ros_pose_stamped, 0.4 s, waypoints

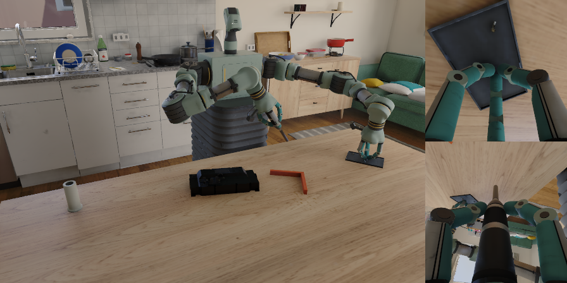R 442 -4 197, 1 58 -81, -97 21 15, 23, tips 0 -22 146, 18 9 145, -15 7 144. L 575 398 22, -15 14 -98, -72 67 21, 5, tips 0 11 146, 9 -6 147, -9 -5 146. Base. Camera 1375 -708 625, -83 38 -41, 42 91 -1
right_pose: {position: {x: 0.4419, y: -0.0042, z: 0.1968}, orientation: {x: -0.579, y: 0.756, z: 0.241, w: 0.188}}
right_gripper: {position: 0.0235}
right_thumb: {thumb_x: 0.0000, thumb_y: -0.0219, thumb_z: 0.1457}
right_index: {index_x: 0.0183, index_y: 0.0090, index_z: 0.1454}
right_middle: {middle_x: -0.0153, middle_y: 0.0072, middle_z: 0.1437}
left_pose: {position: {x: 0.5749, y: 0.3977, z: 0.0216}, orientation: {x: 0.397, y: -0.912, z: -0.095, w: 0.043}}
left_gripper: {position: 0.0055}
left_thumb: {thumb_x: 0.0000, thumb_y: 0.0110, thumb_z: 0.1464}
left_index: {index_x: 0.0090, index_y: -0.0055, index_z: 0.1467}
left_middle: {middle_x: -0.0092, middle_y: -0.0054, middle_z: 0.1464}
base: {forward: 0.0000, left: 0.0000, turn_left: 0.000}

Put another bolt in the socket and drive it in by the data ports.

right_pose: {position: {x: 0.4418, y: -0.0045, z: 0.1975}, orientation: {x: -0.579, y: 0.756, z: 0.240, w: 0.188}}
right_gripper: {position: 0.0085}
right_thumb: {thumb_x: 0.0020, thumb_y: 0.0011, thumb_z: 0.1337}
right_index: {index_x: -0.0067, index_y: -0.0110, index_z: 0.1254}
right_middle: {middle_x: 0.0007, middle_y: -0.0048, middle_z: 0.1327}
left_pose: {position: {x: 0.5751, y: 0.3967, z: 0.0171}, orientation: {x: 0.396, y: -0.912, z: -0.095, w: 0.043}}
left_gripper: {position: 0.0081}
left_thumb: {thumb_x: 0.0000, thumb_y: 0.0106, thumb_z: 0.1463}
left_index: {index_x: 0.0110, index_y: -0.0070, index_z: 0.1473}
left_middle: {middle_x: -0.0102, middle_y: -0.0062, middle_z: 0.1473}
base: {forward: 0.0000, left: -0.0001, turn_left: 0.000}
